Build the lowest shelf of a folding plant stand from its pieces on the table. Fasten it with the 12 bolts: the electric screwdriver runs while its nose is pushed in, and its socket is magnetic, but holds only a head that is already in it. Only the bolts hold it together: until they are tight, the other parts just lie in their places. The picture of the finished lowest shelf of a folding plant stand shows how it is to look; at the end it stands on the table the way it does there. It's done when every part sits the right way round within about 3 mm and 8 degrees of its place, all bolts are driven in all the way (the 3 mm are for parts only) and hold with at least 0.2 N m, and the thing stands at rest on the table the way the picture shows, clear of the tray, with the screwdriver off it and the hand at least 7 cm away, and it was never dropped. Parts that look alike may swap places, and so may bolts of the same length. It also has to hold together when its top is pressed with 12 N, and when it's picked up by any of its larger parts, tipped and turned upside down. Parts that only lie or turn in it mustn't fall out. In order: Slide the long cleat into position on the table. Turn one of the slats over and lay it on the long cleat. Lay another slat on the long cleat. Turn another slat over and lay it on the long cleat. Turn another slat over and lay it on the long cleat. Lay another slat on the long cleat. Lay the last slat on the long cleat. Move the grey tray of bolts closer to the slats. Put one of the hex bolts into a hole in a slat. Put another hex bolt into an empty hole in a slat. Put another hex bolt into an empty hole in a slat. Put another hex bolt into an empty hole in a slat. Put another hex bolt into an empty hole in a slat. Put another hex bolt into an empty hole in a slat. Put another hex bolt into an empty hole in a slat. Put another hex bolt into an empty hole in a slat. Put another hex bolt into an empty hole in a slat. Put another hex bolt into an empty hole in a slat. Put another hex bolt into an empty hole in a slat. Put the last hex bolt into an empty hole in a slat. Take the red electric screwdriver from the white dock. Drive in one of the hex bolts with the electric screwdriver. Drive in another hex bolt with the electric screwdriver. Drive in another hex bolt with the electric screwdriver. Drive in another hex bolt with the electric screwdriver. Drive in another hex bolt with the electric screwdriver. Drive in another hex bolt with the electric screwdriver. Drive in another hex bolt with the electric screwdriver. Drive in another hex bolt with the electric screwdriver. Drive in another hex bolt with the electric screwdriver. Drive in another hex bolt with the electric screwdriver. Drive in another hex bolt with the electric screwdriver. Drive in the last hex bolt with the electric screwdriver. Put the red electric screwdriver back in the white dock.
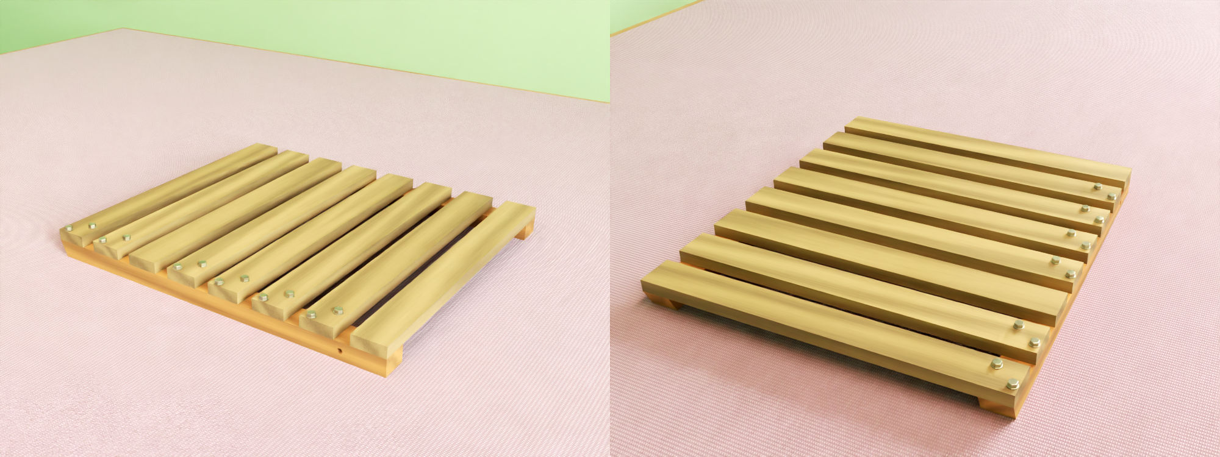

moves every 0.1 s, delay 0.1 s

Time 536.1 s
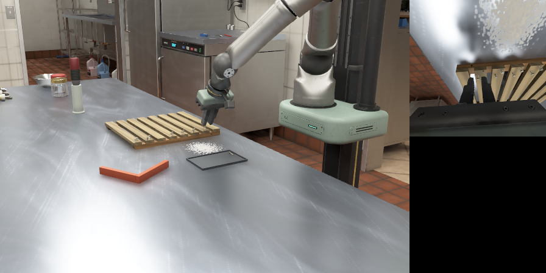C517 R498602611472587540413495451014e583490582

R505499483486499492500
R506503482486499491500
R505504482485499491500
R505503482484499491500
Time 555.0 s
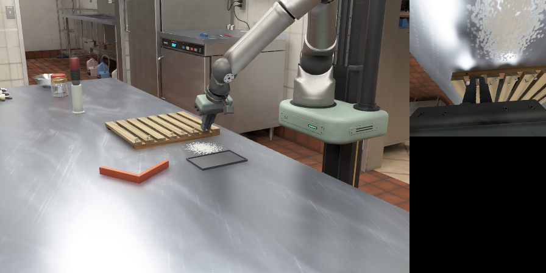C517 R497606607472587541413495451006e581493581

hold
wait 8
R500500500500500500514
R500500500500500500508
hold
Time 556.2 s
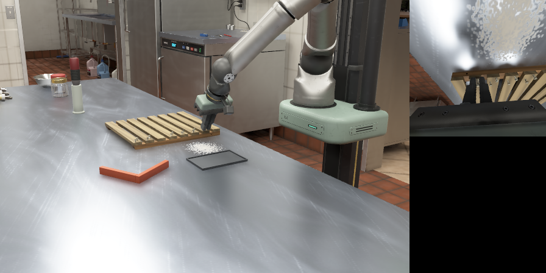C517 R497606607472587541413495451015e581493581

hold
hold
R499493500
R498484501500500500540
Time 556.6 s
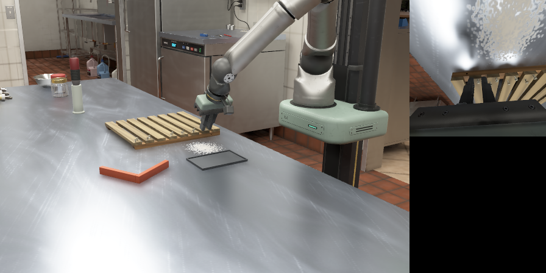C517 R497606607472587541413495451014e581493581

R489477502500496500540
R476473503500491499540
R465473506499488499515
R457475508498485499500
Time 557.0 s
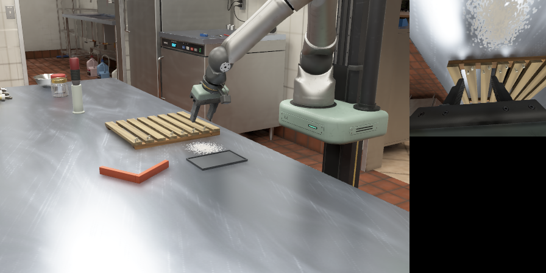C517 R491596608470587539417496445054e580487585

R455476508498483498500
R455476509498483498500
R455476508498484499500
R455475506499484499500
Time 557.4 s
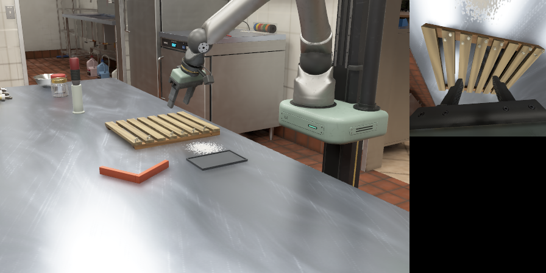C517 R473585611464589528432496426060e568480598

R455475506499483498500
R455476507498483498500
R455476508498484499500
R456475508499484499500
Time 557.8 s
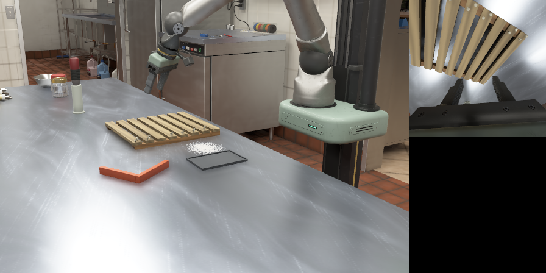C517 R454574613461590517453496412060e556478610

R456476507499483498500
R455476508499483498500
R456477508499484498500
R457477506499484498500
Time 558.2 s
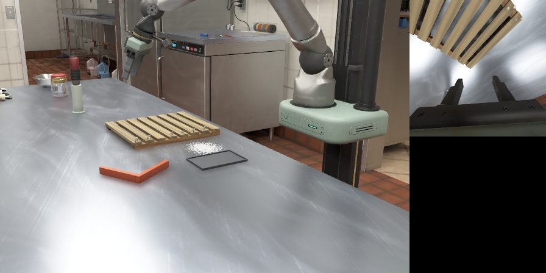C517 R435563617461592506476496403060e542481621

R460479505500485498500
R463481506500486499500
R471485505499489499500
R480488504499493500500
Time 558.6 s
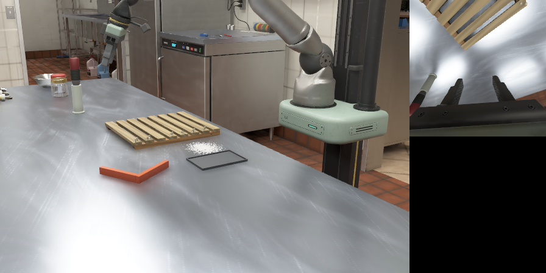C517 R418554620464593497499496400060e527492629

R489493501500496500500
hold
hold
R500500500
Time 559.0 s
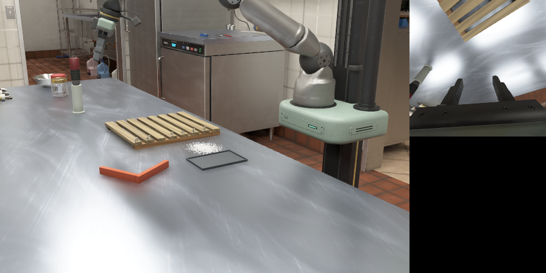C517 R413550621465593494507496400060e521498632

hold
hold
hold
B500496500
B500486500
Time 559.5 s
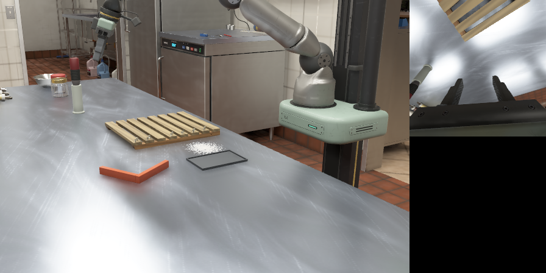C517 R413550621465593494506496400060e521498632

B501474500
B501464499
B500455499
B501447499
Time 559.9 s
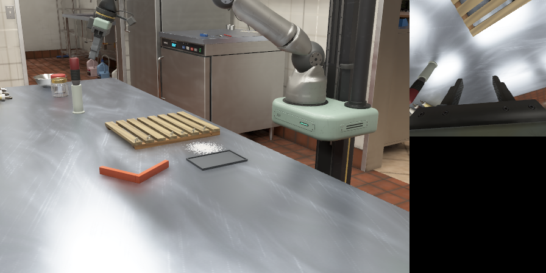C517 R406551632465593494506496400060e516498641

B501441499
B500437499
B501436500
B502436500
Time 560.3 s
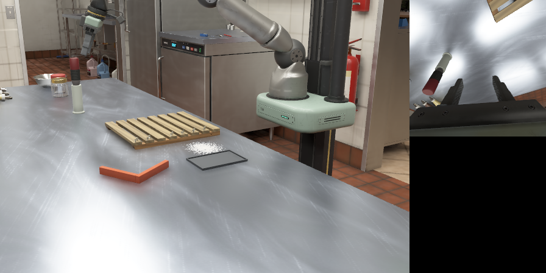C517 R393550656464593494506496400060e503498664

B501439499
B501443499
B501449499
B500457499
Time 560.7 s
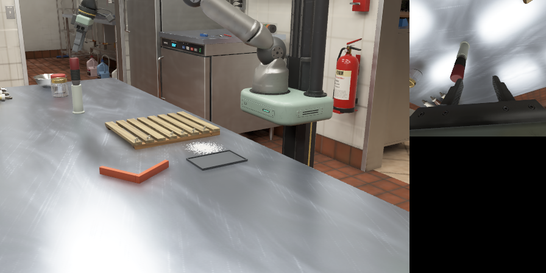C517 R379550679465593494506496400060e489498687

B501467499
B501478500
B500489500
hold
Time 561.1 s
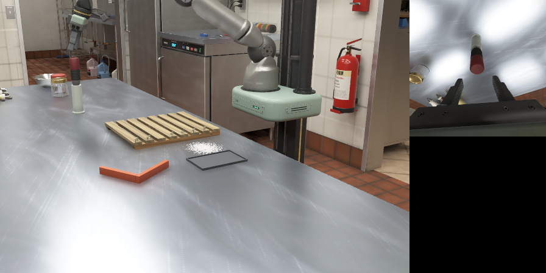C517 R373551691465593494506496400060e481498701

hold
hold
hold
hold
hold
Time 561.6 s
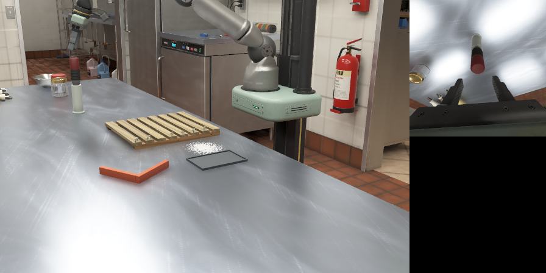C517 R373550691465593494506496400060e481498702

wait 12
R500503500
R501510500
R502518499500499500500
R502525500
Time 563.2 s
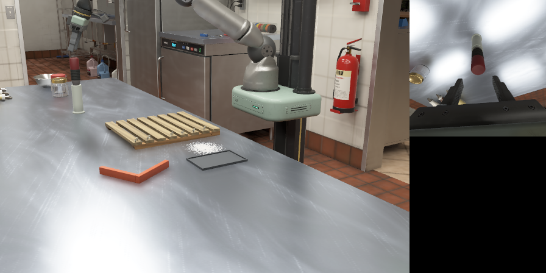C517 R373552691465593494506496400060e481498701

R501530500
R500530500
R500530500
R500529500
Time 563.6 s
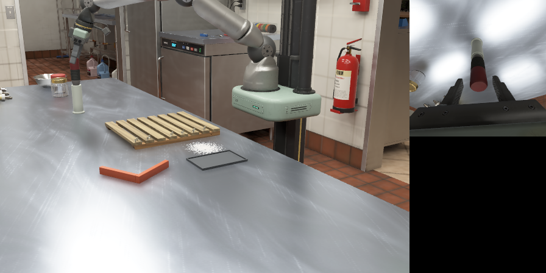C517 R373565691465593494506496400060e481498700

R500526500
R500518500
R501512501
R500509500
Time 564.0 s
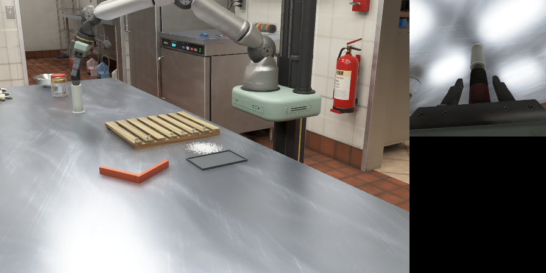C517 R373576691465593494506496400060e480501700

R500506500
R500503500
hold
R500500500500500500460
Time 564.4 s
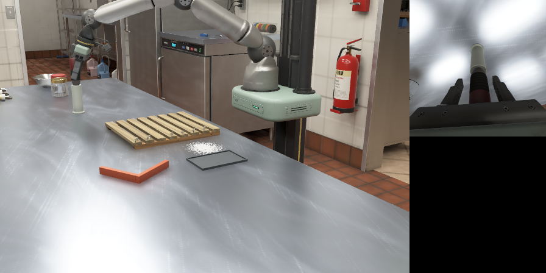C517 R373578691465593494506496400060e480501700

R500500500500500500460
R500500500500500500460
R500500502500500500490
R500500502500500500490
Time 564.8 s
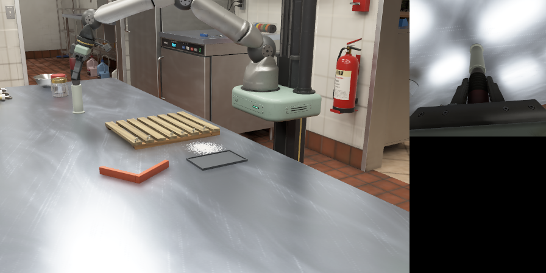C517 R374578691465593494507496400035e480501699

R500500502500500500490
hold
hold
hold
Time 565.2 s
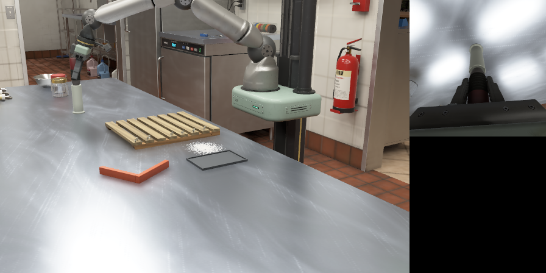C517 R374578691464593493507495400035e480501700

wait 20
R500495502
R500488502
R500477502
R500470500
R500463499
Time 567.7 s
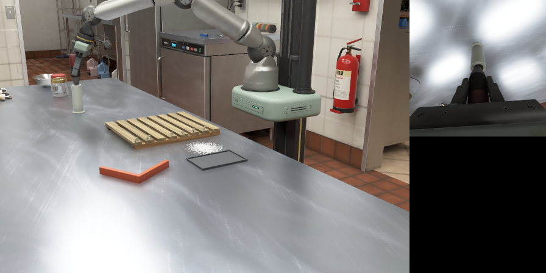C517 R374574692465593493507495400035e480500700

R501457499
R501459500
R500465500
R500474500
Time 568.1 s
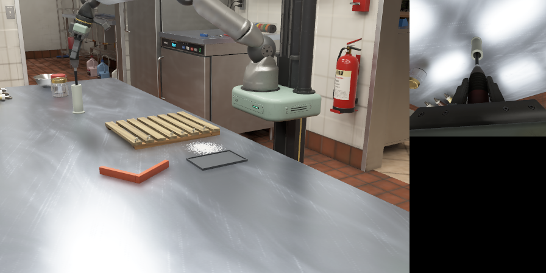C517 R374557691465593493507495400035e482497701

R500481500
R505490497
R513498492500501500500
R522501485500502500500
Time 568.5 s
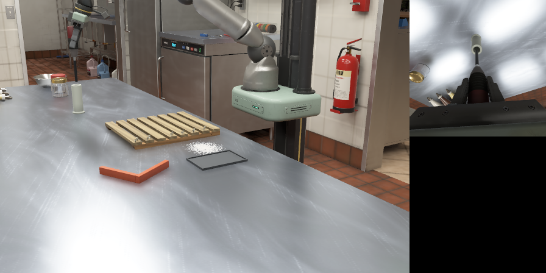C517 R375549691465593493507495400035e483496702

R529502480500502500500
R535504476500502500500
R540505474500502500500
R542506472500503500500
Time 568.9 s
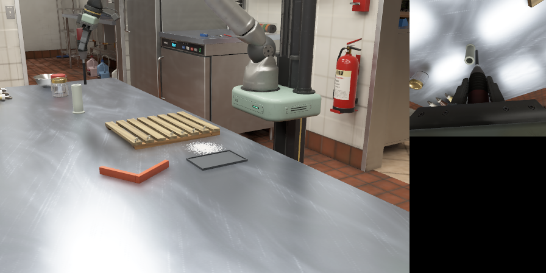C517 R387550682464593494504495400035e494485697

R541505470500503500500
R539505468500503499500e530486484
R537505467500503499500
R536506465500502500500
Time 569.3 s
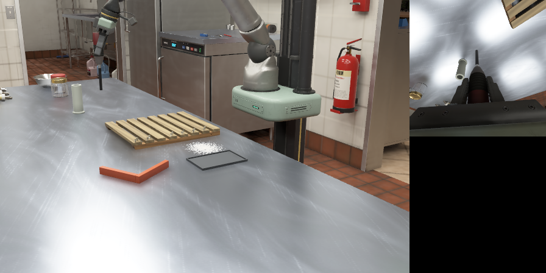C517 R404553669464593496499495400035e509476691

R534505464500502500500
R532505462500503500500
R531505460500503500500
R529505459500503500500
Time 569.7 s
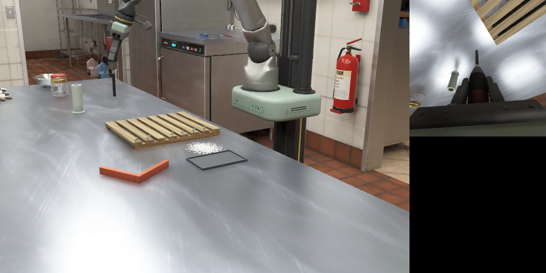C517 R419556653464593497495495400035e520473685

R526504458500503499500
R523505456500502499500
R521506455500502500500
R519506453500503500500
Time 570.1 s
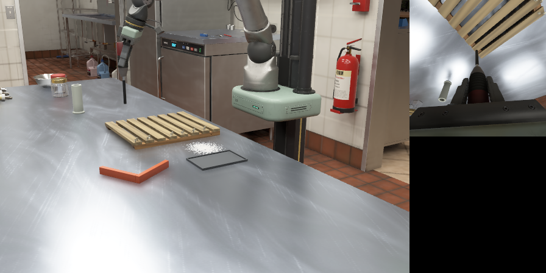C517 R431558634464593499491495401035e525474678

R517505452500503500500
R516505452500502500500
R515505452499502501500
R514505451499503501500
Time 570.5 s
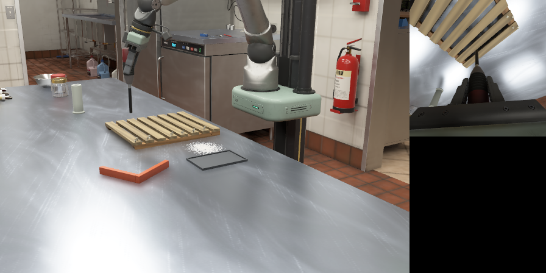C517 R439561613464593500487495401035e527481667

R513504451500503500500
R510504454500502500500
R508505459
R506506470499501500500
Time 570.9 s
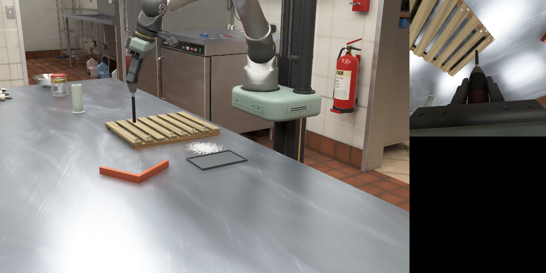C517 R444563592464593502483495402035e527491655

R505508483
R503506493
hold
hold
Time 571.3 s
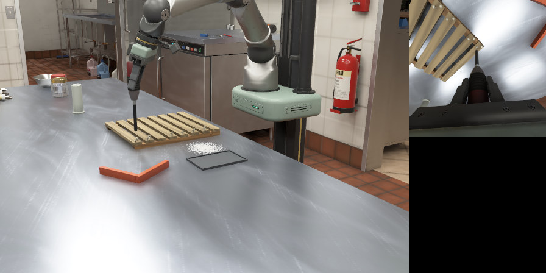C517 R446567583464593501482494402035e525498650

hold
hold
R500499500500501500500
hold
hold
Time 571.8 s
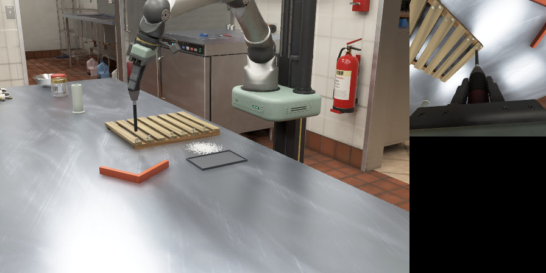C517 R446567582464593502481494402035e525498650

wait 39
R501502500
R502508500
R502511500
R501508500
